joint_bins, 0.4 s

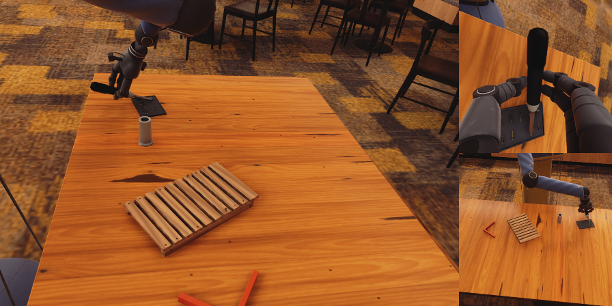R joints 71 6 -102 84 -57 6 84, 586 269 69, -33 37 -87, 20 93 32, 23, tips 0 -25 176, 15 21 177, -15 20 178. Torso joints 857. Base. Camera 274 -962 708, 46 67 -58, 86 -50 10

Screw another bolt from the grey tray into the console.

128 128 128 125 128 129 126 13 128 128 128 128 128 128 128 128 128 128 128 128 128
